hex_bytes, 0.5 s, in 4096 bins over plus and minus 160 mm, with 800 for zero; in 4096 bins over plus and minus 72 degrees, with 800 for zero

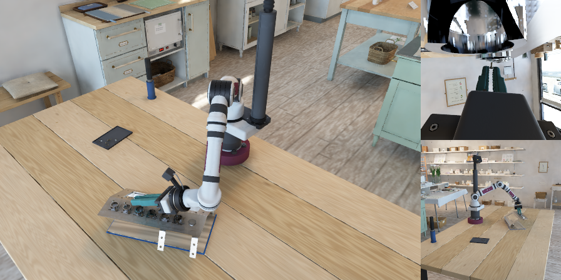R -216 714 679, -87 38 32, -40 -16 -90, 6. Camera 850, 0 59 81, 100 0 0

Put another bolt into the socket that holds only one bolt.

8587E580D800800800EE5
